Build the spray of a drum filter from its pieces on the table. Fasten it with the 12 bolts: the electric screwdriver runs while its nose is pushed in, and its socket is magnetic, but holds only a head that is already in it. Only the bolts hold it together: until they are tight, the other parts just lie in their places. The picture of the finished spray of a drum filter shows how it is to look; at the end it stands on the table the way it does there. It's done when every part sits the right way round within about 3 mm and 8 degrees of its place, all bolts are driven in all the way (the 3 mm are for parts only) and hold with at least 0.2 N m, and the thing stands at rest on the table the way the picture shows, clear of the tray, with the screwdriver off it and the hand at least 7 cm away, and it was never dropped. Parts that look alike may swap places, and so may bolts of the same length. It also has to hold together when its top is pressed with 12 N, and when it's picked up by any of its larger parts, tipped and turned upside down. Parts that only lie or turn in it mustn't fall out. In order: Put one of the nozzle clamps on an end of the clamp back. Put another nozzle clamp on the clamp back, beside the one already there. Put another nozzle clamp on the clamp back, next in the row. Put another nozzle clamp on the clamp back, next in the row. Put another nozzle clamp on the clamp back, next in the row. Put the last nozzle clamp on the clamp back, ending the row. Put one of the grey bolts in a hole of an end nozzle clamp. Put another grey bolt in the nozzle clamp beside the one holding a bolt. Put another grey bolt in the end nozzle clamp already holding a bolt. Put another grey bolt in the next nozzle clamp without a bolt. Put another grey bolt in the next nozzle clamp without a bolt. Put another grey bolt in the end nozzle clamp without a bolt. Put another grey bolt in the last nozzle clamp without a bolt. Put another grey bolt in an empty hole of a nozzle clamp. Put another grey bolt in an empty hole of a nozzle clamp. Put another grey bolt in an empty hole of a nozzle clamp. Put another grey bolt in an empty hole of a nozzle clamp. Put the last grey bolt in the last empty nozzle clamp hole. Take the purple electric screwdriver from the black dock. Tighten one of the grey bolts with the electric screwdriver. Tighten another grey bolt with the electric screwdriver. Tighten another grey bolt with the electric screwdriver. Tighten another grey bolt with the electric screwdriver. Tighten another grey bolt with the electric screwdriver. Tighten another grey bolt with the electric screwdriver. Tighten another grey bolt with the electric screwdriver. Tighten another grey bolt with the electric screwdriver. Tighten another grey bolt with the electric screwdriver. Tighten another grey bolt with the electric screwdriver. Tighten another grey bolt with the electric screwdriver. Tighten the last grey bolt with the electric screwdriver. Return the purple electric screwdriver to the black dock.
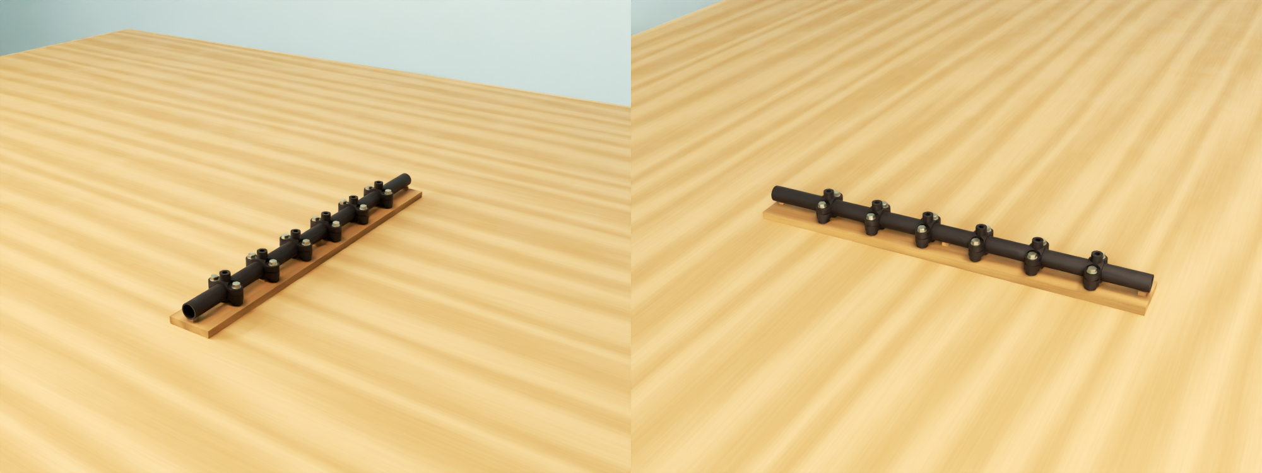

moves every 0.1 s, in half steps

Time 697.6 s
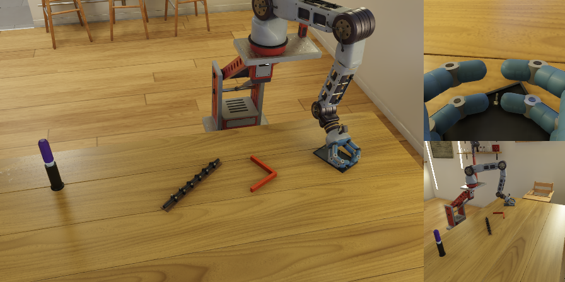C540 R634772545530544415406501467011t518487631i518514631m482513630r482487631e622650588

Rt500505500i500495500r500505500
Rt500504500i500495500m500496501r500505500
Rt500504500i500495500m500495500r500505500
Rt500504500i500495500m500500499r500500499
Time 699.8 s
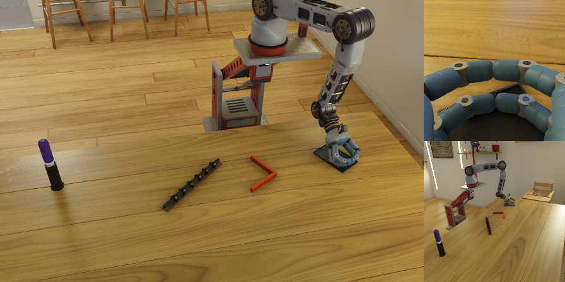C540 R634771545530544415406501467000t518493630i518505629m482508630r482494630e622650588

Rt500503498i500495497m500493496r500506497
R500502502508500504500t500502499i500496498m500494497r500505498
R500502504516500506500t500501499i500497498m500495497r500504498
R500502504514500506500m500496497r500503498
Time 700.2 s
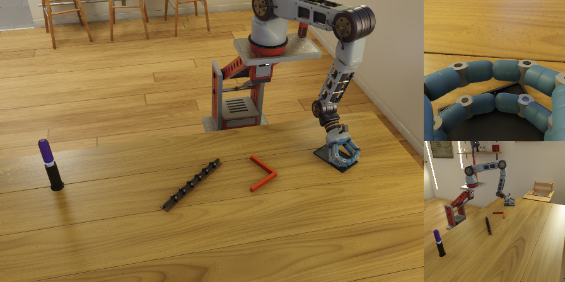C540 R634772545529548418406501467000t518493630i518505630m482507630r482494630e622647588

R500504502i500498499m500496498
R500506500m500497498
R500506500502500500500t500501499r500502498
R500508500t500501500i500498499r500502499
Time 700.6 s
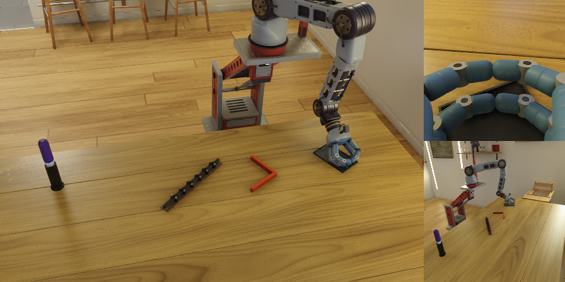C540 R634772545528551419406500467000t518493630i518505630m482508630r482493630e621646588

R500508502
R500508502
Rm500497499
Ri500499499m500497499
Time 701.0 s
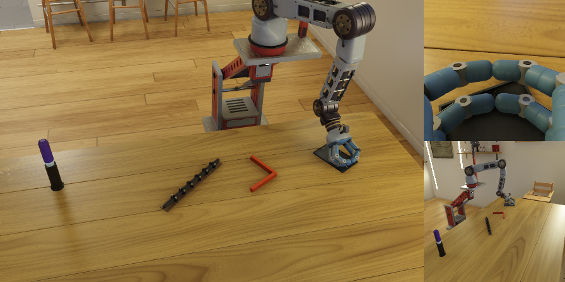C540 R634773545529552419406500467000t518492630i518505630m482508630r482492630e621646588

R498504500
R498500500
R500498498i500498499
R500496498
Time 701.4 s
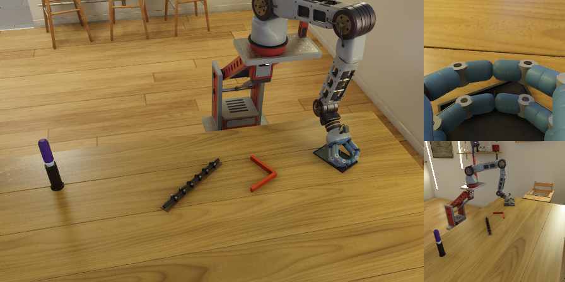C540 R634773545528552419406500467000t518493630i518506630m482507630r482493630e621646588

R500496498
R500496500
hold
hold
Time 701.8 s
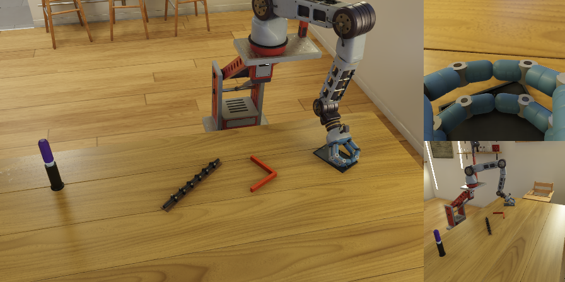C540 R634772545528552419406500467000t518493630i518506630m482507630r482493630e621645588

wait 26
Rt500501499i500497498m500497498r500503498
R498496500t500505497i500492495m500491495r500508495
R496492500t500509494i500486491m500486491r500514491
R490486498502502500500t500510493i500485489m500483489r500517489
R482486496506506498500i500485490
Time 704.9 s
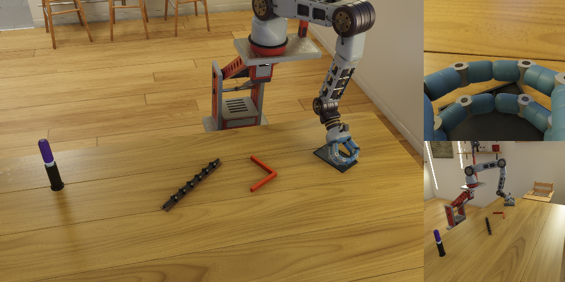C540 R632770545528552419405501468000t518494629i518504629m482507630r482493630e620644588

R472486494510510498500
R464488491512514498500
R460490491514516496500
R456492491514516496500
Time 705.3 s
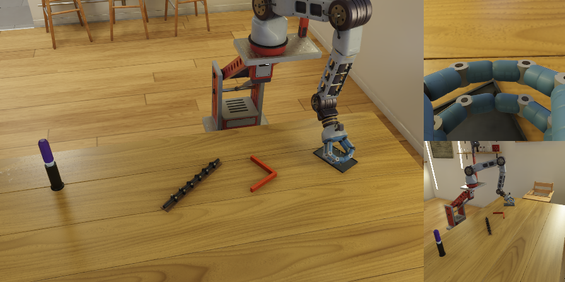C540 R625768543522559422403506477000t518494629i518504629m482507630r482493630e616638587

R454494491514516496500
R454496489514516496500
R454496489514518496500
R454496489514518496500
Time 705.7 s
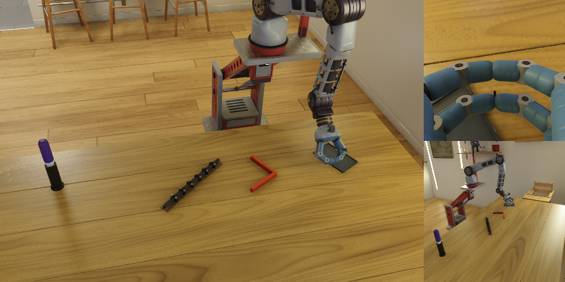C540 R615767542514565426401510490000t518494629i518504629m482507630r482493630e609632585

R454496491514518496500
R454498491514518496500
R456498493512518494500
R456496491512518494500
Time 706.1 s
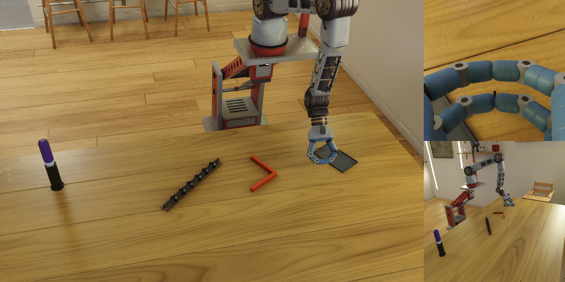C540 R606767540508571430401514503000t518494629i518504629m482507630r482493630e602628584

R456494491512518494500
R456494491512518494500
R456496491510518494500
R454498491510518494500
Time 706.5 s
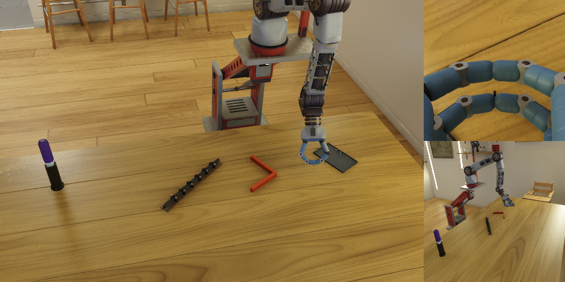C540 R597766539503576435403517516000t518494629i518504629m482507630r482493630e595624583

R454498491510520494500
R456496493512520494500
R456496493510518494500
R456496493510518494500
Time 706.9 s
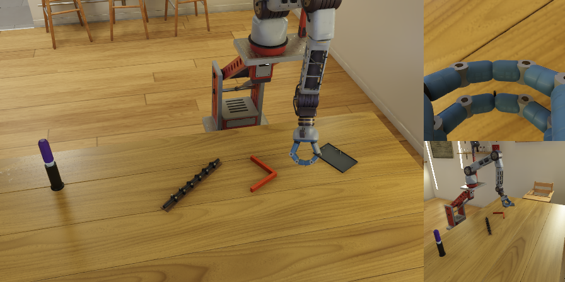C540 R588766537498581441407520530000t518494629i518504629m482507630r482493630e588621582

R454498493510518494500
R456496491510520494500
R456498493510520492500
R456498495510520492500
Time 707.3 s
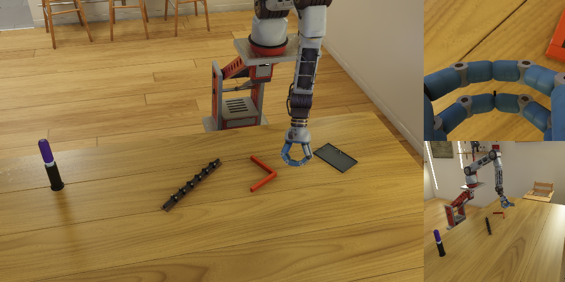C540 R579766536495585447413522544000t518494629i518504629m482507630r482493630e581619581

R454500495508518492500
R454498491508518494500
R454498491508520494500
R456498491508520492500
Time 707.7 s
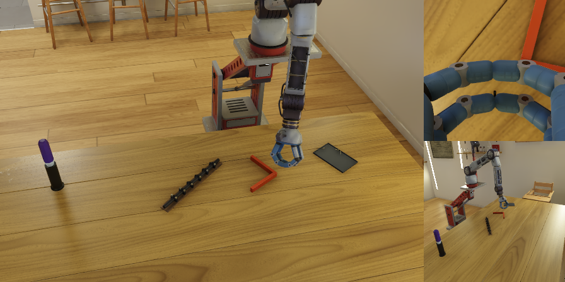C540 R569765535492588453421523556000t518494629i518504629m482507630r482493630e574617581

R456500493508520492500
R456500493508518492500
R456500493508518492500
R456500493508520492500
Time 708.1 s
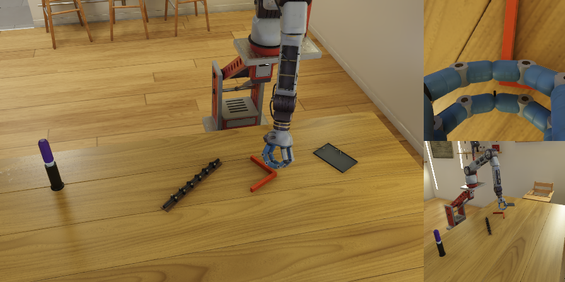C540 R560766534492591459430524567000t518494629i518504629m482507630r482493630e566616581

R454500493508520492500
R454500495508520492500
R454498493508518492500
R454498493508518492500
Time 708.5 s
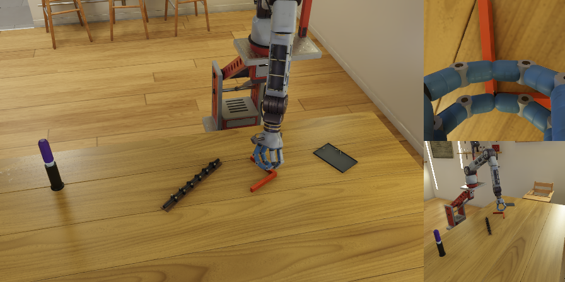C540 R551765533492593465441524577000t518494629i518504629m482507630r482493630e559616581

R452498495508518490500
R454500495508520490500
R452500495506520492500
R452500495506520492500
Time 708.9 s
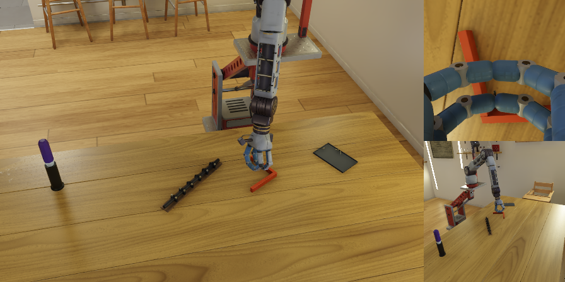C540 R542765532494595471454523586000t518494629i518504629m482507630r482493630e552616582

R452500495506518490500
R452500495508518490500
R452500495508518490500
R450500495506520492500
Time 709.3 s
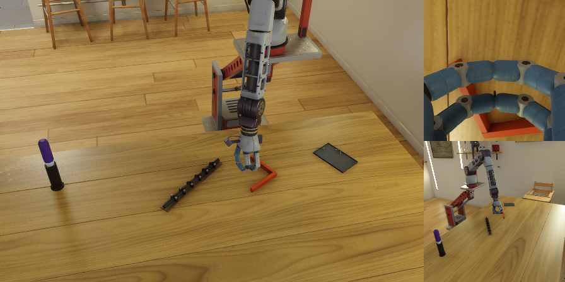C540 R532765531497597476467521592000t518494629i518504629m482507630r482493630e544617583

R450500493506520492500
R450502495506520490500
R450502495506518490500
R450500493506518490500
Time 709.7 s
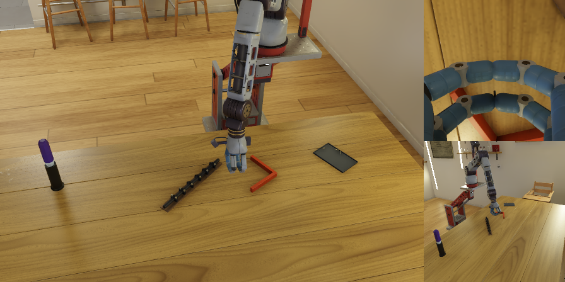C540 R522766530501598481481519596000t518494629i518504629m482507630r482493630e536620583

R450498493506518492500
R450500493506520490500
R450500495506520490500
R448500495506520490500
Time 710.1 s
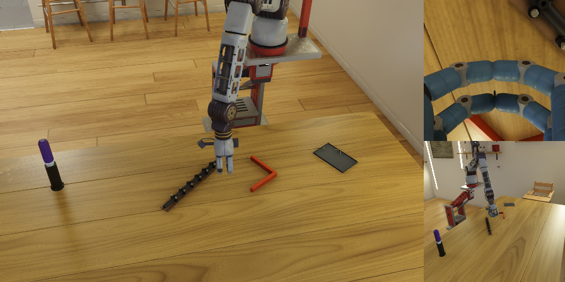C540 R512766529505599485495516599000t518494629i518504629m482507630r482493630e529623584

R448500493506518490500
R448502493506518490500
R448502493506520490500
R448502493504520490500
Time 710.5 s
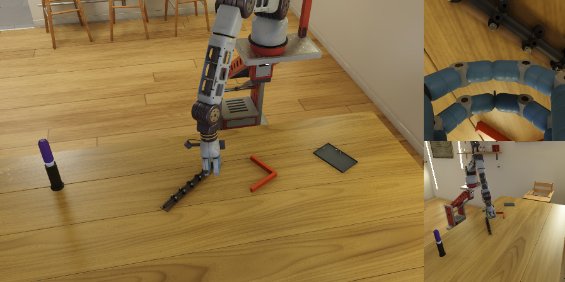C540 R502766528510599488509511599000t518494629i518504629m482507630r482493630e521627586

R446502493504518490500
R446502495504518490500
R446500493504518490500
R446502493504520490500
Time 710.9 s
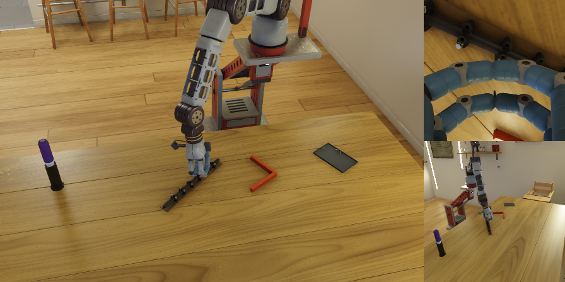C540 R491766527516598489523507597000t518494629i518504629m482507630r482493630e514633587

R444504491504520490500
R444506491504518490500
R446508491504516490500
R452510491502514490500
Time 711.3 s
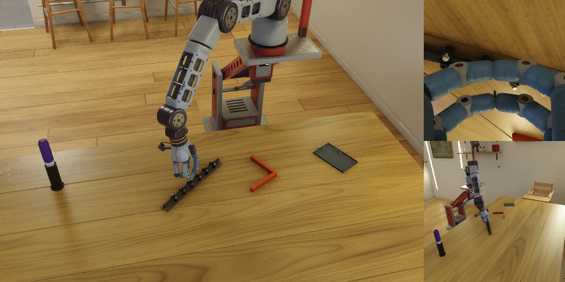C540 R481767525522597490535502594000t518494629i518504629m482507630r482493630e507641589

R462514495502512492500
R472516498500510496500
R484516500
R492512500500502500500
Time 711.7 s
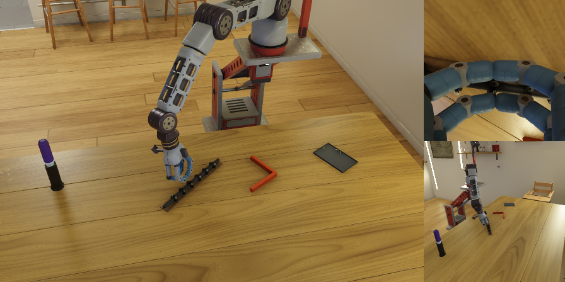C540 R476770524524597489540501592000t518494629i518504629m482507630r482493630e503648590

R498508502
hold
hold
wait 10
Rt500510493i500484488m500481486r500519486
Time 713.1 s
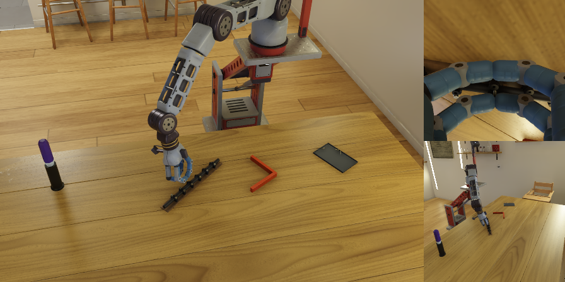C540 R476771525524597489540501592000t518494629i518504629m482507630r482493630e503649590

R500504498t500513491i500481485m500478483r500522483
R500510496i500480484m500478482r500522482
R500510496
R502508500
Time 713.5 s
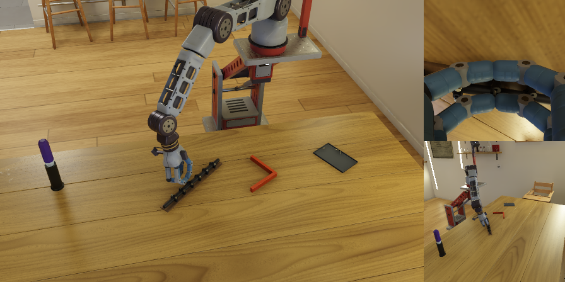C540 R476772524524597489540501592000t518494629i518504629m482507630r482493630e503650589

hold
R502504500
R502502500
R502504500
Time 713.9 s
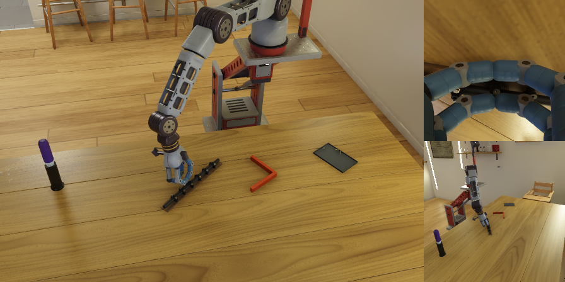C540 R476773524524597489540500592000t518494629i518504629m482507630r482493630e503651589

R500502500500498500500
R500502498500496498500
R500500500500500500500
R500502500500506500500
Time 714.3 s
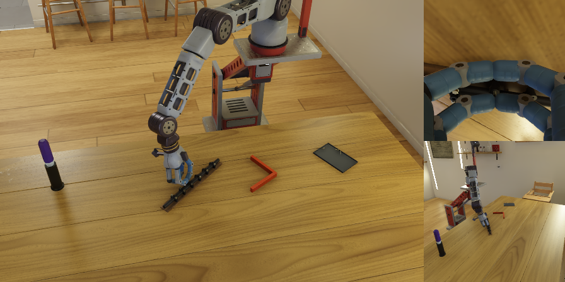C540 R476773524524596489540500592000t518494629i518504629m482507630r482493630e503652589

R500500500500502500500
R502502500500496500500
R502500500500498500500
R502500500500504500500
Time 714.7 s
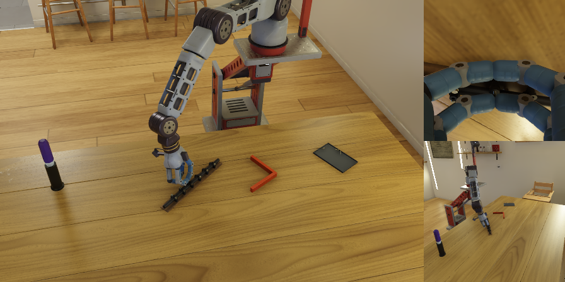C540 R476773524524596489540500592000t518494629i518504629m482507630r482493630e503651589

hold
R500500500500500500500
hold
R500502500
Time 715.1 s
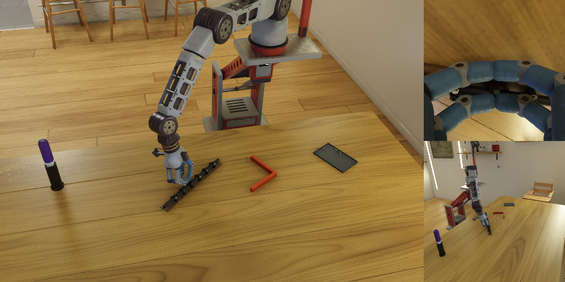C540 R476773524524596489540500592000t518494629i518504629m482507630r482493630e503651589

hold
hold
hold
R500502500
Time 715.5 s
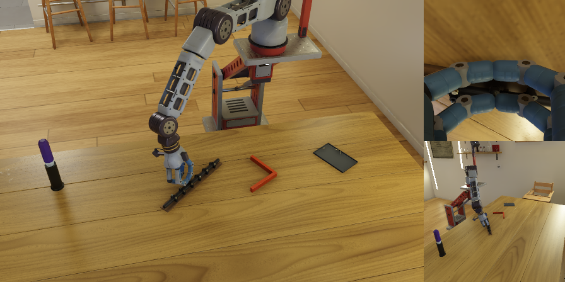C540 R476774524524596489540500592000t518494629i518504629m482507630r482493630e503651589

hold
hold
hold
R500502500
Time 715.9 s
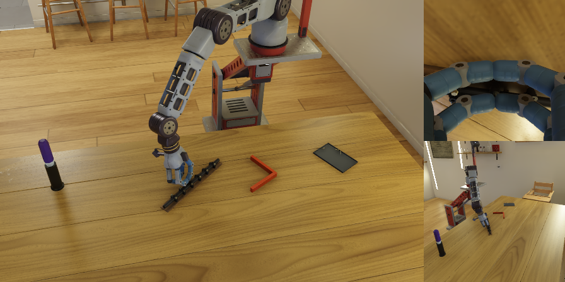C540 R476774524524596489540500592000t518494629i518504629m482507630r482493630e503652589

hold
hold
hold
hold
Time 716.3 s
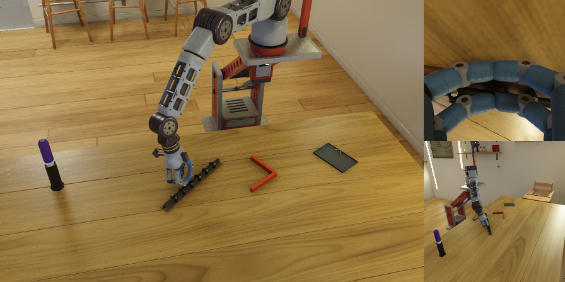C540 R476774524524596489540500592000t518494629i518504629m482507630r482493630e503652589

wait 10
Rt500512491i500481485m500479483r500521483
Rt500507495i500488492m500486490r500514490
Rt500499500i500499499m500497497r500503497
Rt500496502i500505502m500503500r500497500
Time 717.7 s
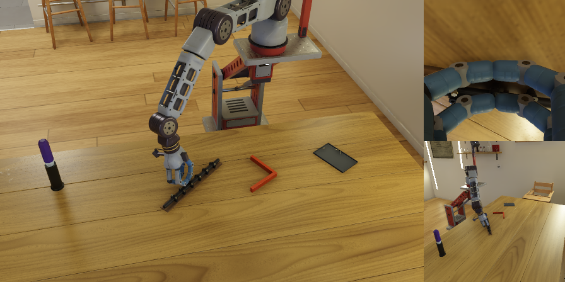C540 R476774524524596489540500592000t518494629i518505629m482507630r482493630e503652589

Rr500496501
Ri500504501m500504501r500496501
Rt500498501i500504501m500503501r500497501
Rt500497500i500503500r500498500
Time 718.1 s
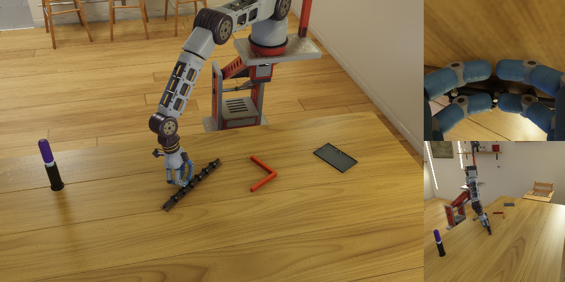C540 R476774524524596489540500592003t518490631i518510631m482511630r482489631e503652589

hold
Rm500501500
Rt500498500i500502500m500502500r500498500
Ri500502500m500503500r500498500
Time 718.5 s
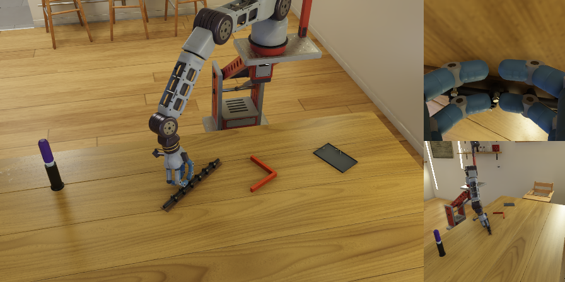C540 R476774524524596489540500592008t518487631i518512630m482512631r482488631e503652589

Ri500502500m500502500r500498500
hold
hold
hold
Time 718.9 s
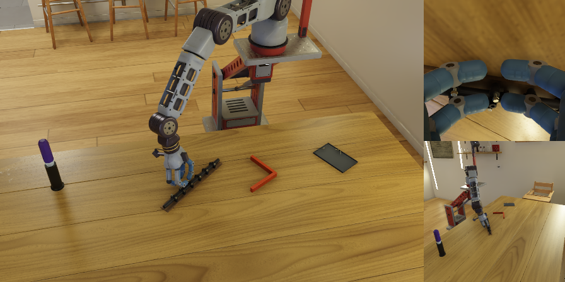C540 R476774524524596489540500592011t518486631i518514631m482514631r482486631e503652589

hold
hold
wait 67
R500498500
R500492500
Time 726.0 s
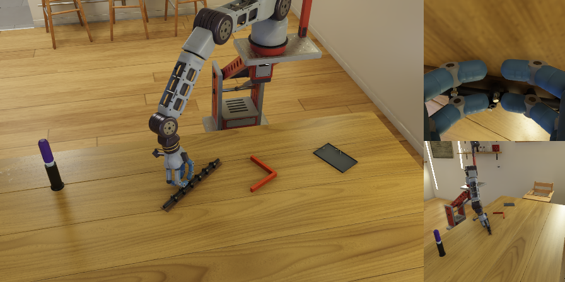C540 R476774524524596489540500592011t518486631i518514631m482514631r482486631e503652589

R506484502498500500500
R518476504496502498500
R538472509492506496500
R562468515488512494500
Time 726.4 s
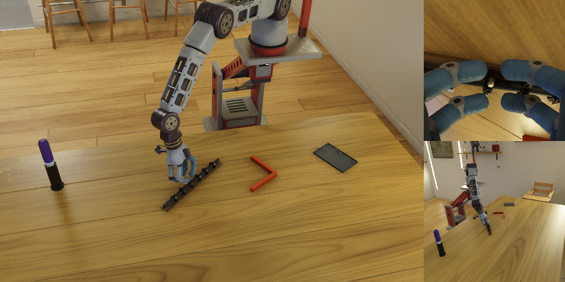C540 R480770525525596486542502591011t518486631i518514631m482514631r482486631e504645590

R582468527486518494500
R595470536486520498500
R601476540490520506500
R603482542494516514500
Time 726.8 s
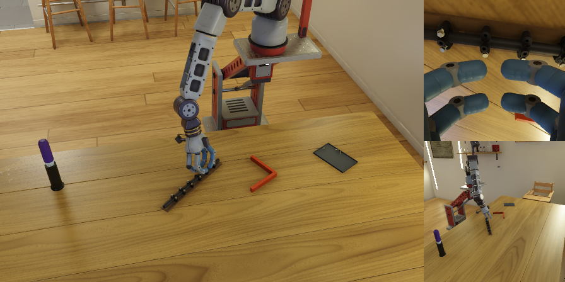C540 R498764531523594474553510584011t518486631i518514631m482514631r482486631e511626591

R603486544500506522500
R603488546506494530500
R603488544507484536500
R605492542507472540500
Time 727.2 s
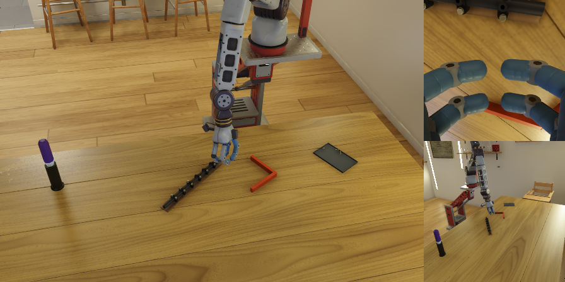C540 R518761539505597475549519585011t518486631i518514631m482514631r482486631e529613589

R605494542507464542500
R607496540505460544500
R607496538505460544500
R609498536505462544500
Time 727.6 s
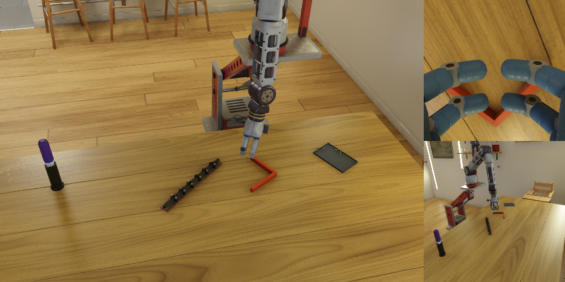C540 R538760547482596477518526595011t518486631i518514631m482514631r482486631e553608586

R607500534505466544500
R607500532505472546500
R607500532505478546500
R607500536505482548500
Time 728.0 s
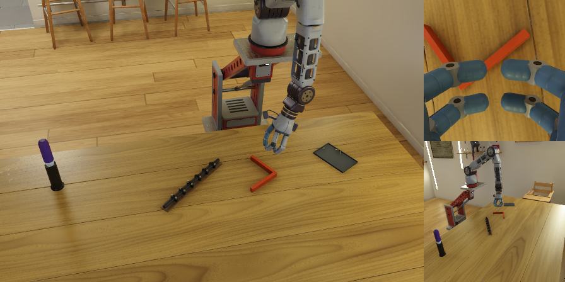C540 R559759554458587474491524597011t518486631i518514631m482514631r482486631e583611586

R607502538505486548500
R609506540505490546500
R611510540505494544500
R613512540505500542500
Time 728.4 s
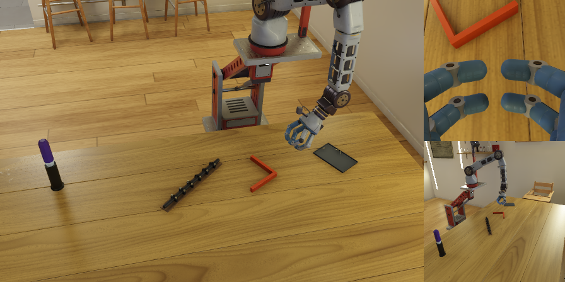C540 R581759561434570473476515596011t518486631i518514631m482514631r482486631e614622592

R611514540507508536500
R603518544508514530500
R589524541510516522500
R571528533510516516500
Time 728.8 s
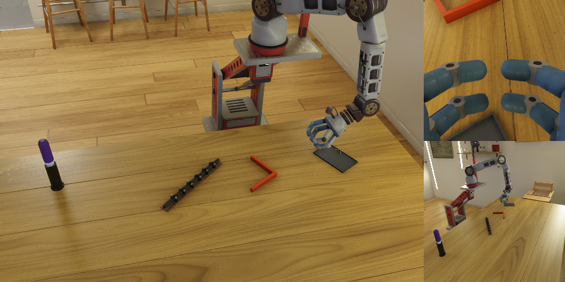C540 R601762570419555482481505598011t518486631i518514631m482514631r482486631e634637601

R550526521508514510500
R528522512
R514514506502504500500
hold
